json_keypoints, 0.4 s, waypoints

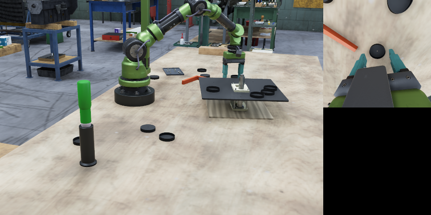R 356 393 39, 0 0 -100, 86 50 0, 68. Camera 563 -1418 504, -28 90 -33, 95 30 1
{"arm": {"points": [356.8, 393.7, 159.4, 318.3, 371.4, 39.6, 394.4, 415.5, 39.2]}}

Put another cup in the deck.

{"arm": {"points": [356.6, 392.7, 133.4, 318.3, 370.3, 13.6, 394.1, 414.7, 13.2]}}
